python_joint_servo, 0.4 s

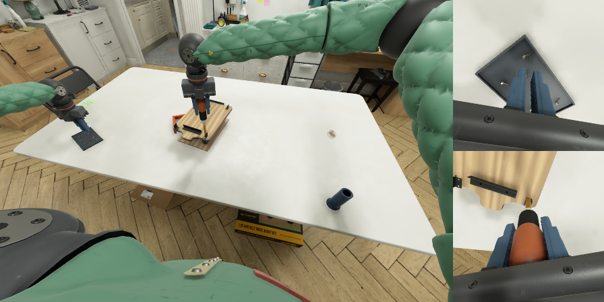R joints 104 5 -101 98 -76 79 69, 631 246 219, -2 -2 -100, 36 -93 1, 34. L joints 43 91 -60 85 93 -73 8, 576 882 38, 0 0 -100, 26 -97 0, 9. Torso joints 610. Camera 136 28 605, 63 15 -76, 24 -97 0
right.servo_j([1.819, 0.079, -1.765, 1.713, -1.334, 1.384, 1.210])
right.gripper.move(0.034)
left.servo_j([0.759, 1.593, -1.053, 1.476, 1.618, -1.272, 0.142])
left.gripper.move(0.009)
torso.move(0.610)

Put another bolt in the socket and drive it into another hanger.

right.servo_j([1.820, 0.079, -1.766, 1.715, -1.338, 1.381, 1.211])
right.gripper.move(0.000)
